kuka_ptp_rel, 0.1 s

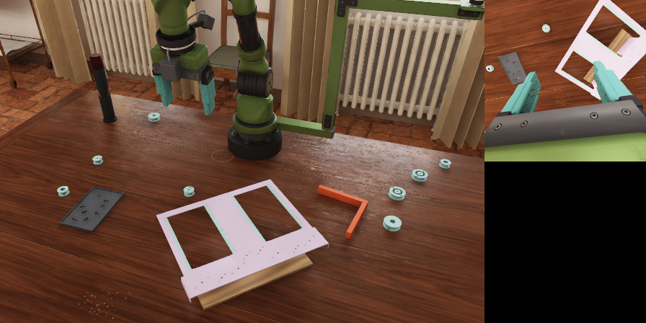R joints 0 15 0 73 -47 128 -45, 378 -9 1096, -17 -2 -99, 1 100 -3, 83. Camera 1028 359 1478, -76 -30 -58, -35 93 -1

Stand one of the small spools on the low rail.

PTP_REL {A1 0.50, A2 0.69, A3 -0.40, A4 3.14, A5 0.59, A6 -1.41, A7 0.58}
GRIP(52.7)
